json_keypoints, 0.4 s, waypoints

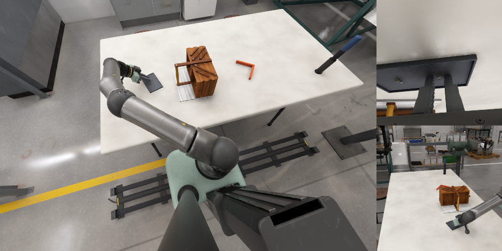R 663 220 20, 16 -65 -75, 97 24 0, 13. Base. Camera -11 134 660, 39 -11 -91, -28 -96 0
{"arm": {"points": [643.8, 297.2, 109.8, 647.2, 215.7, 20.2, 679.6, 223.8, 20.2]}, "base": [0.0, 0.0, 0.000]}

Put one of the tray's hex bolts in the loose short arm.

{"arm": {"points": [644.8, 297.0, 106.2, 648.2, 215.6, 16.6, 680.6, 223.7, 16.7]}}
